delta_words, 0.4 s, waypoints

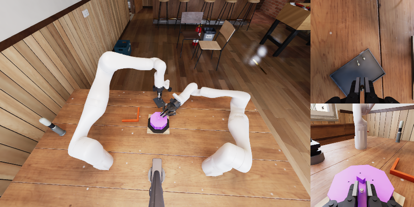R 62 722 465, -76 26 -59, -61 1 79, 12. L 42 745 651, 6 100 -6, -13 -5 -99, 6. Camera 819, 0 79 62, 100 0 0

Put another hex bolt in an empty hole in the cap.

R right 16 up 25 away 15 L left 15 up 24 near 60 tipnear 13 cw 11 tipright 19 close 6
